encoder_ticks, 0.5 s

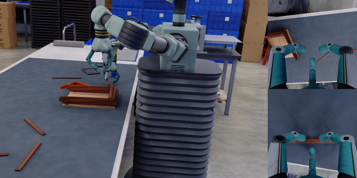R joints 87 57 -110 114 -125 84 -42, 421 -299 13, -1 0 -100, -21 -98 0, 40, tips 0 -28 132, 24 14 133, -24 14 132. L joints 122 61 -102 124 -107 116 139, 372 289 269, -1 0 -100, -42 91 0, 40, tips 0 28 133, 24 -14 133, -24 -14 133. Torso joints 307. Base. Camera 144 1613 652, 6 -94 -33, -100 -8 5
3042,2697,794,3350,627,2999,1569,40,0,-28,132,24,14,133,-24,14,132,3437,2739,884,3461,830,3365,3625,40,0,28,133,24,-14,133,-24,-14,133,307,0,0,2048

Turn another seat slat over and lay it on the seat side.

3020,2696,792,3339,615,2978,1576,39,0,-28,132,24,14,133,-24,14,132,3437,2739,885,3462,830,3365,3625,40,0,28,133,24,-14,133,-24,-14,133,307,0,0,2048
